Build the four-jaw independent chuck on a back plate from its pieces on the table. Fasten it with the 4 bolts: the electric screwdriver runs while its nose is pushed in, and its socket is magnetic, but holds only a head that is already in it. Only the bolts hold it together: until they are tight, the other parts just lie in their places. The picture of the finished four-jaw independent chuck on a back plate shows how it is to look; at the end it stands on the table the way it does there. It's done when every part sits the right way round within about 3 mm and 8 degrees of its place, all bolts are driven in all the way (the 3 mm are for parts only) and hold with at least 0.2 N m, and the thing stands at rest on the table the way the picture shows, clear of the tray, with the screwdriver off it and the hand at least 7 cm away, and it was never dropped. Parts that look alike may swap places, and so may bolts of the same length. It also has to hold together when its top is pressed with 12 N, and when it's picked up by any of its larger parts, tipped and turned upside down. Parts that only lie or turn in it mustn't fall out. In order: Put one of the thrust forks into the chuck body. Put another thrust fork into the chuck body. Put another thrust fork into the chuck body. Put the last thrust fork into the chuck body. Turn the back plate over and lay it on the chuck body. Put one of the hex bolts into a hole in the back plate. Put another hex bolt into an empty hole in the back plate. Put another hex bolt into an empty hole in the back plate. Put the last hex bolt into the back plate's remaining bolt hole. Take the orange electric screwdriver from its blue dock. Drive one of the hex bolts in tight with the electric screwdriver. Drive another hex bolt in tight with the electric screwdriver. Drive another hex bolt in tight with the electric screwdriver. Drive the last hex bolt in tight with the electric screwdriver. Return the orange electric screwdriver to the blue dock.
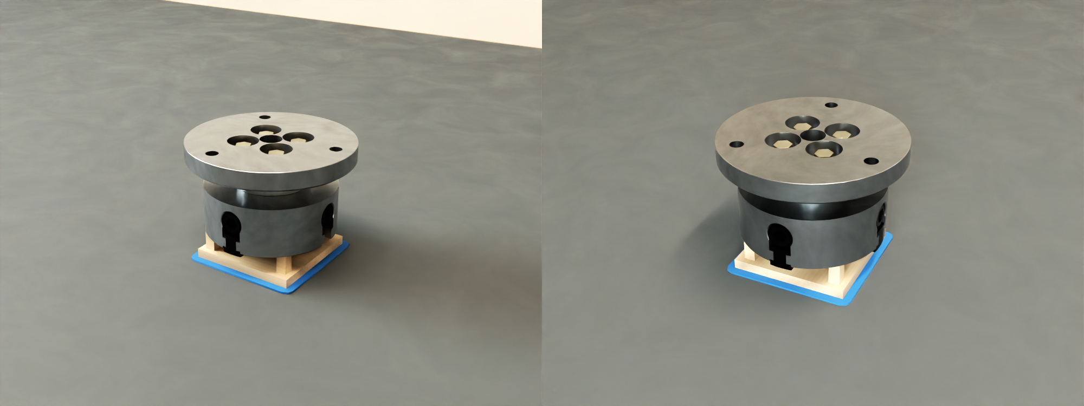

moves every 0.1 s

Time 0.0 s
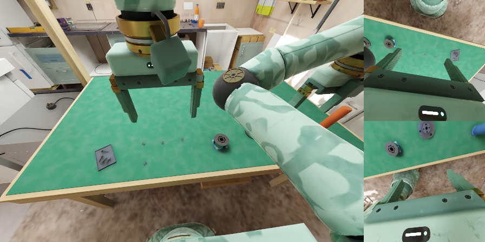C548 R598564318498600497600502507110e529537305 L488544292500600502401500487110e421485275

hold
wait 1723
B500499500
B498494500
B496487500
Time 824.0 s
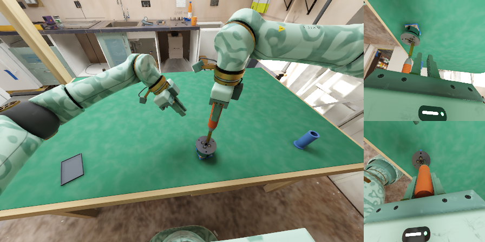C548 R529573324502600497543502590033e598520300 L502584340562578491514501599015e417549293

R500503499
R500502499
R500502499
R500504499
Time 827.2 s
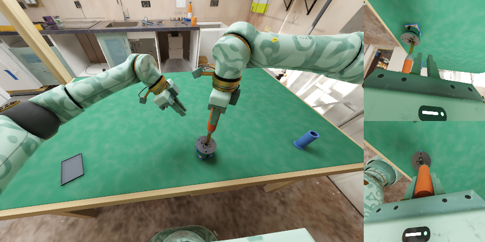C548 R529577325502600497543502590033e598523301 L502584340562578491514501599015e417549293

hold
R501505500
hold
R501505499500500500500
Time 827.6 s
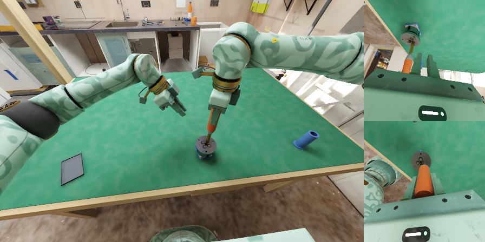C548 R529577325502600497543502590033e598523301 L502584340562578491514501599015e417549293

hold
hold
R500504500e499532505
hold
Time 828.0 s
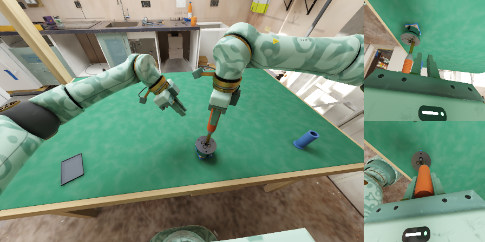C548 R529578325502600497543501590033e598527302 L502584340562578491514501599015e417549293

R501505500
R501505500
R500506499
hold
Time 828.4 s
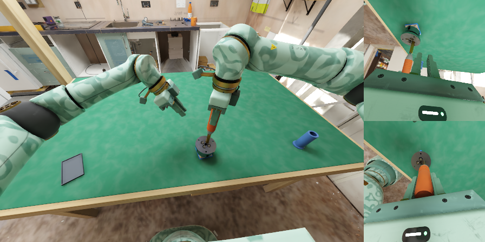C548 R529578325501600497543502590033e598531302 L502585340562578491514501599015e417549293

hold
R500505500
hold
hold
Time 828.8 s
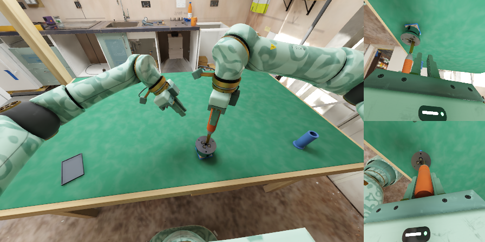C548 R529578325502600497543502590033e598531302 L502585340562578491514501599015e417549293

hold
hold
hold
hold
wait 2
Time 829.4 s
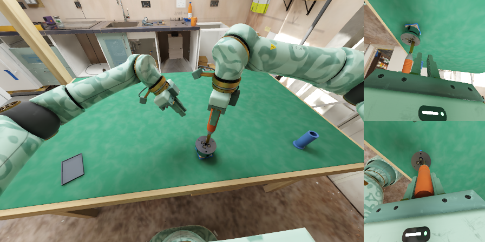C548 R529578325502600497543502590033e598531302 L502585340562578491514501599015e417549293

Re500509500
hold
hold
R500503500
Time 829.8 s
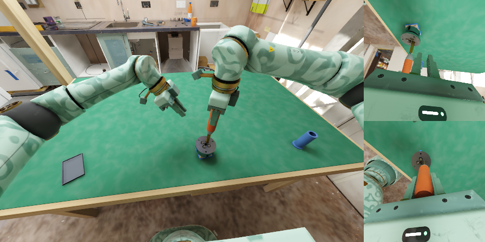C548 R529579325502600497543502590033e597533303 L502585341562578491514501599015e417549293

R500500500
R501494500
R501489499
R500486498
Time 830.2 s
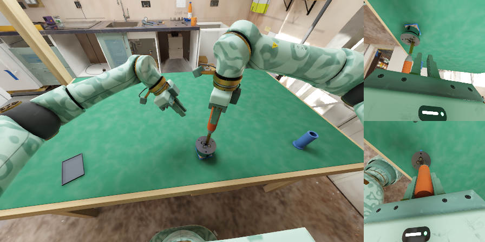C548 R530577325501600497543502590033e598532302 L502585340562578491514501599015e417549293

R498483495
R494488490
R491492487
R492496487
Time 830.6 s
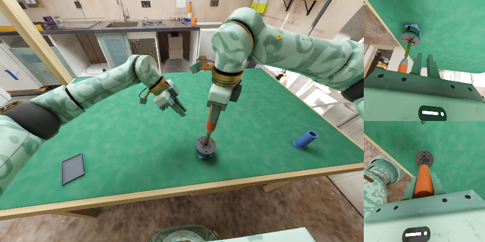C548 R527572321502600497543502590033e596529303 L502585340562578491514501599015e417549293

R494498489
R496499492
hold
hold
hold
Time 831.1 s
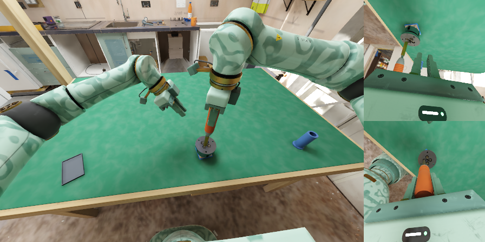C548 R526572319502600497543502590033e595529303 L502585340562578491514501599015e417549293

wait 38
R500499499
R500502499
R500503499
R500503499
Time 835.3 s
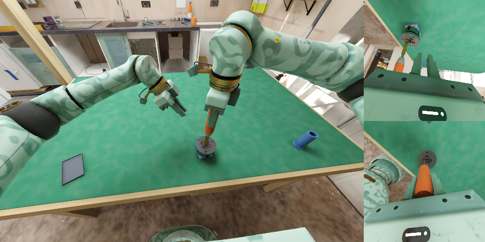C548 R526573319502600497543502590033e595530303 L502585340562578491514501599015e417549293

R500502499
R500502499
R500502499
R500503499
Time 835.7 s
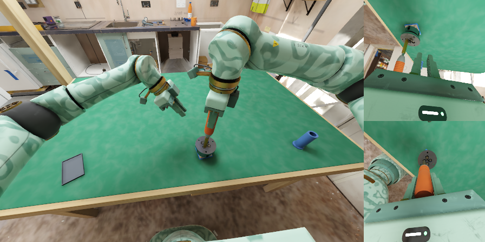C548 R526575319502600497543502590033e595531303 L502585340562578491514501599015e417549293

R500502500
R500502500
R500504499
R500503499
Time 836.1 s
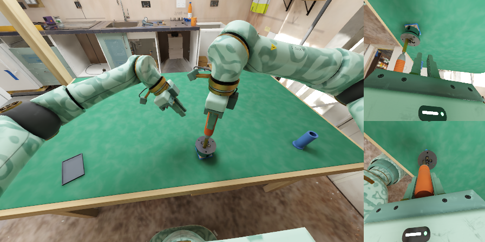C548 R526576319501600497543502590033e595532303 L502585340562578491514501599015e417549293

R501502499
R500503499
R500503500
R500503500
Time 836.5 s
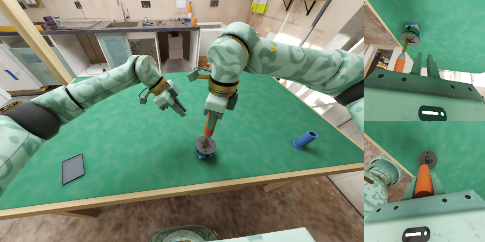C548 R526576319501600497543502590033e595532304 L502585341562578491514501599015e417549293

R501504500
R501504499
R500504499
R500504499
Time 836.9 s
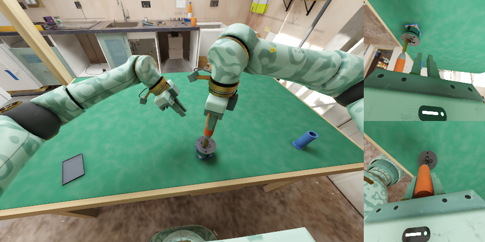C548 R526577319501600497543502590033e595533304 L502585341562578491514501599015e417549293

R500504500
R501504500
R501504500
R500505499
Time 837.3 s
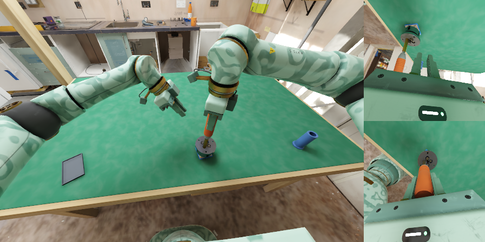C548 R526577319501600497543502590033e595533304 L502585341562578491514501599015e417549293

hold
hold
R501504500
R501505500
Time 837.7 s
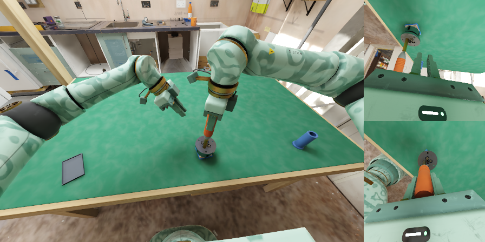C548 R526578319502600497543502590033e595533304 L502585341562578491514501599015e417549293

hold
hold
hold
hold
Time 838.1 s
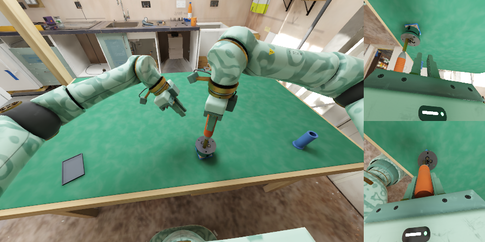C548 R526578319501600497543502590033e595533304 L502585341562578491514501599015e417549293

R500505500
hold
hold
hold
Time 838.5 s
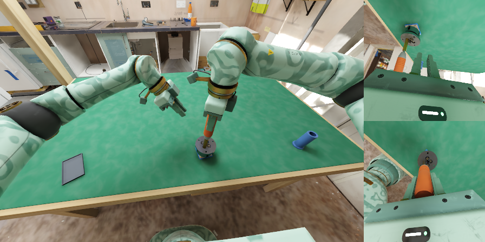C548 R526578319502600497543502590033e595533304 L502585341562578491514501599015e417549293

R501505499
hold
hold
R500505500
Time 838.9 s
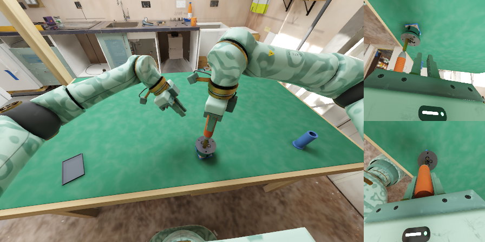C548 R526578319501600497543502590033e596534304 L502585341562578491514501599015e417549293

hold
hold
hold
hold
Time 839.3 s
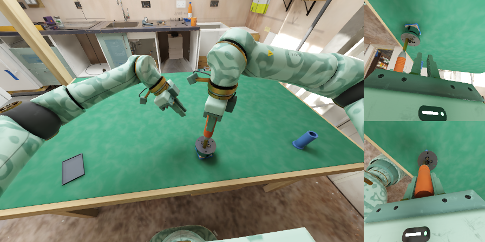C548 R526579319502600497542502591033e595534304 L502585341562578491514501599015e417549293

hold
R501504500e499513501
hold
hold
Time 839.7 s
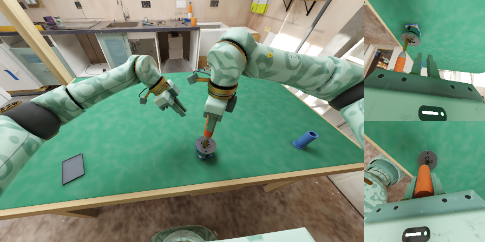C548 R526578319502600497543502590033e595536304 L502585340562578491514501599015e417549293

R501502500
R501500500
R500495499
R500491499
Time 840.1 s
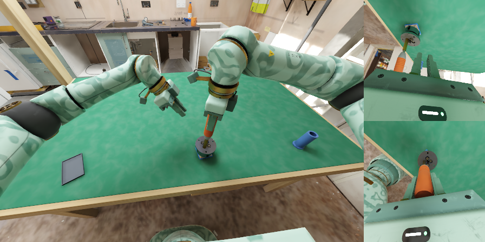C548 R526577319501600497543502590033e595535304 L502585340562578491514501599015e417549293

R499488499
R499484500
R499488504
R498492510
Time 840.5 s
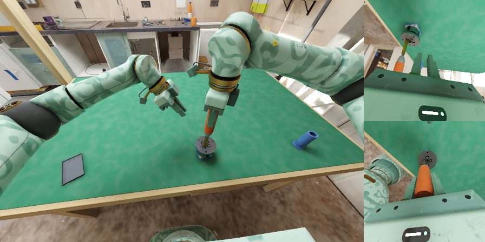C548 R525573319502600497543502590033e594532304 L502585340562578491514501599015e417549293

R498496512
R498497510
R498498505
R499498502
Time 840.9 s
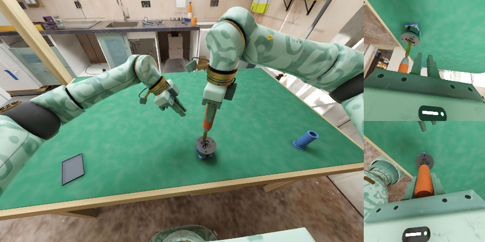C548 R525572323502600497543502590033e593531305 L502585340562578491514501599015e417549293

hold
hold
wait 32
R500500499
R500502499
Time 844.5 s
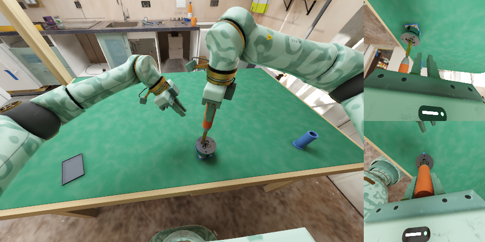C548 R524572324502600497543502590033e593531305 L502585340562578491514501599015e417549293

R500503499
R500503499
R500502499
R500502499
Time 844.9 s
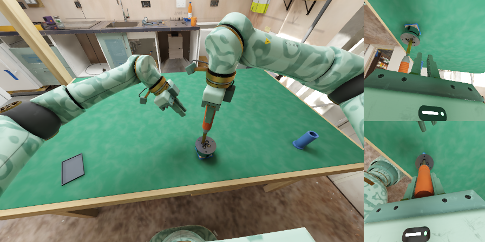C548 R524574324502600497543502590033e593533305 L502585340562578491514501599015e417549293

R500502499
R500502499
R500503499
R500502499
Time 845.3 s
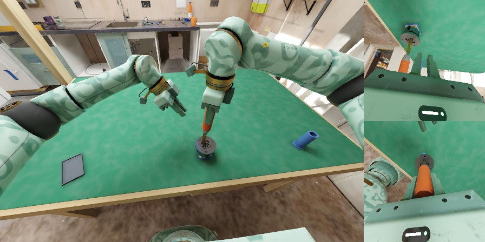C548 R524576324502600497543502590033e593534305 L502585340562578491514501599015e417549293

R500502499
R500502499
R500504500
R500504500
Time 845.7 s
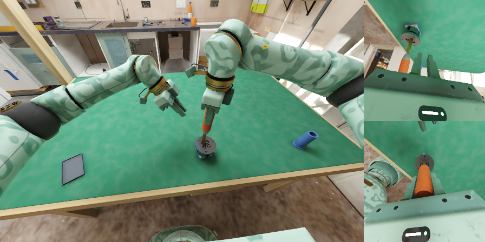C548 R524576324502600497543502590033e593534305 L502585340562578491514501599015e417549293

R500504500
R500504499
R500504499
R500504499
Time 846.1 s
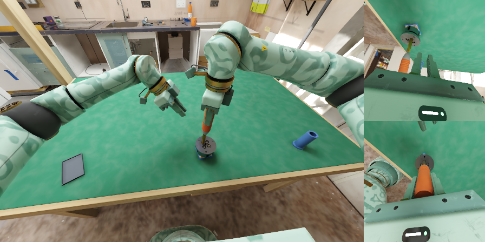C548 R524577324502600497543502590033e593534305 L502585340562578491514501599015e417549293

R500505500
hold
hold
R500505500
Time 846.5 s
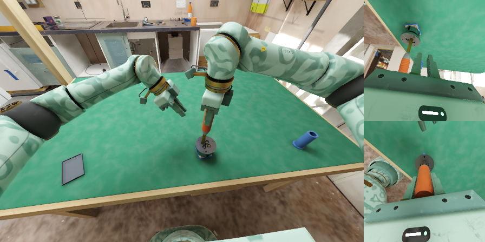C548 R524577324502600497543502590033e593535305 L502585340562578491514501599015e417549293

hold
hold
hold
R500505499
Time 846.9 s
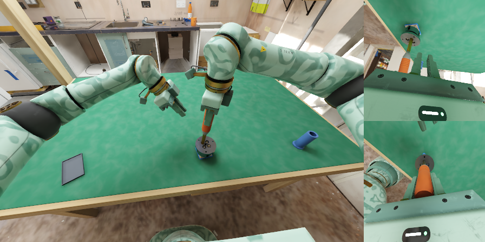C548 R524577324502600497543502590033e593535305 L502585340562578491514501599015e417549293

hold
hold
R501505500499500500500
hold
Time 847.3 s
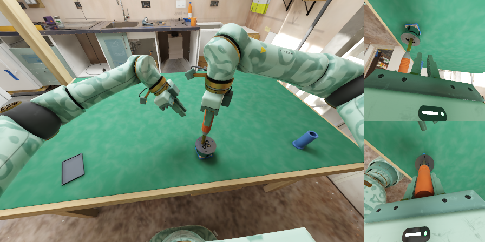C548 R524578324502600497543502590033e593535305 L502585340562578491514501599015e417549293

hold
R500505499
hold
R500505500
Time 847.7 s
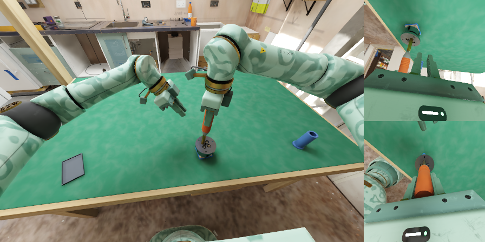C548 R524578324502600497543502590033e593535305 L502585340562578491514501599015e417549293

hold
hold
R500505499
hold
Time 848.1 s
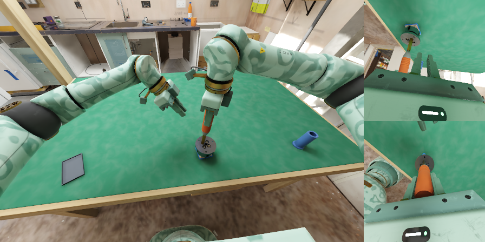C548 R524578324502600497543502590033e593535305 L502585340562578491514501599015e417549293

R501505499
hold
R500505500
hold
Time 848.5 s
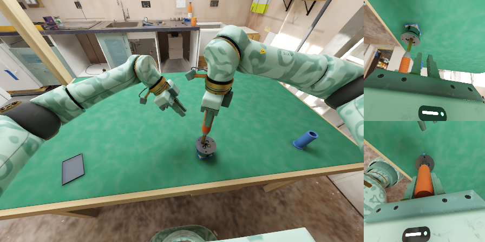C548 R524578324502600497543502590033e593535305 L502585340562578491514501599015e417549293

hold
hold
hold
hold
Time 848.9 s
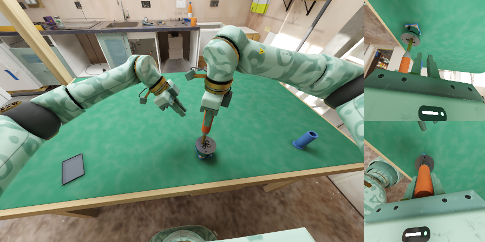C548 R524578324502600497543502590033e593535305 L502585340562578491514501599015e417549293

hold
R501504499
R501502499
R500499500
R500493500
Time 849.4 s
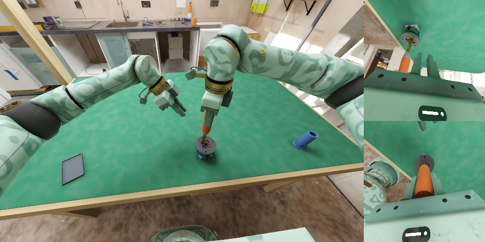C548 R524578324502600497543502590033e593535305 L502585340562578491514501599015e417549293

R500488500
R503485498
R505484496
R510489493
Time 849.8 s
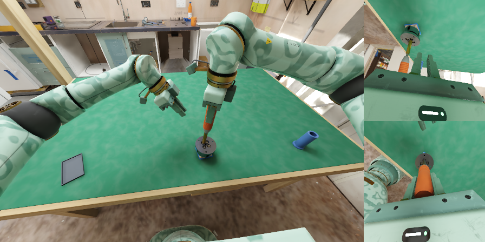C548 R525573323502600496543502590033e593532304 L502585340562578491514501599015e417549293

R513493491
R513496490
R509498492
R504499495
